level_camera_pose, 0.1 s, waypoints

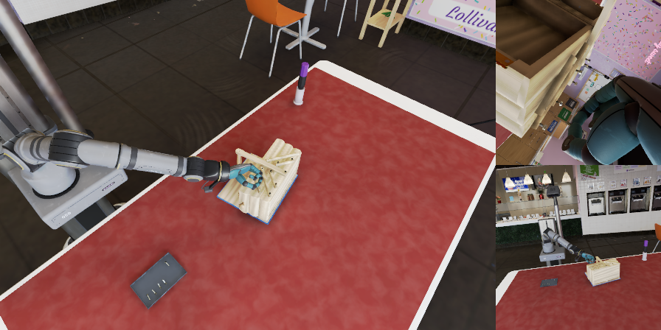R 53 760 514, 80 34 -50, 53 0 85, 0, tips 15 34 90, 16 44 91, 5 36 58. Base. Camera 946, 1 79 61, 100 -1 0
R513690379580534450553500585000t500500500i500500500m500500500 B500500500

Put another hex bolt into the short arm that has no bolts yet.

R514693379579535450553501585002t500501500i500498499
